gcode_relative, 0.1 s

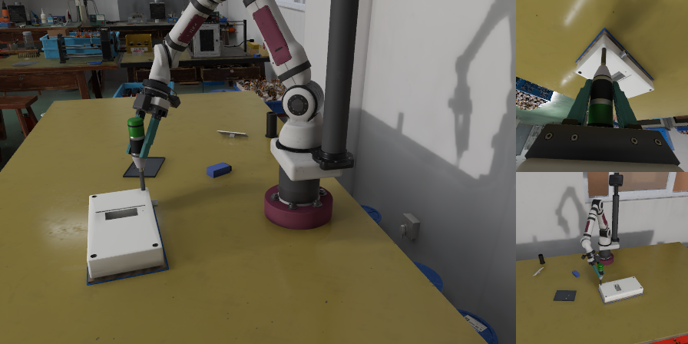R 379 -110 916, 37 35 -86, -69 73 0, 36. Camera 314 918 1303, -20 -89 -41, -97 22 0

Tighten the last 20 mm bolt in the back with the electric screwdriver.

G91 G1 X0.5 Y0.0 Z-0.8 A0.0 B0.0 C0.0 S0.0
